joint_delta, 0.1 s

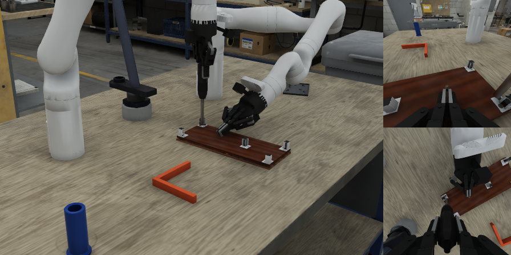R joints 46 23 -24 101 11 58 -13, 249 40 202, 1 0 -100, 87 -49 0, 28. L joints -36 88 -62 121 29 16 82, 340 32 36, -23 -86 -46, -97 26 0, 2. Camera 1074 -1027 571, -58 72 -38, 77 63 1

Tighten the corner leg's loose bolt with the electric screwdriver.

R503512502480503508501472 L501499502500501499500498
